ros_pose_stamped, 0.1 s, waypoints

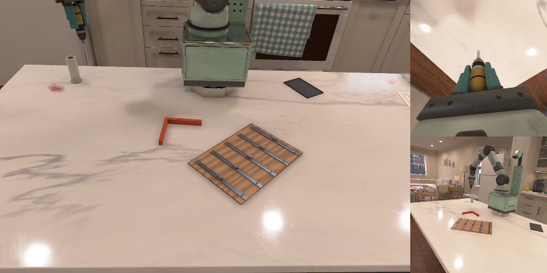R 84 -482 282, 10 9 -99, 88 -47 5, 31. Camera 1155 -93 649, -78 5 -62, 3 100 4
pose: {position: {x: 0.0839, y: -0.4823, z: 0.2817}, orientation: {x: -0.854, y: -0.515, z: -0.067, w: 0.010}}
gripper: {position: 0.0306}

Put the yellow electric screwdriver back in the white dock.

pose: {position: {x: 0.0507, y: -0.5152, z: 0.2838}, orientation: {x: -0.888, y: -0.459, z: -0.040, w: 0.007}}
gripper: {position: 0.0000}
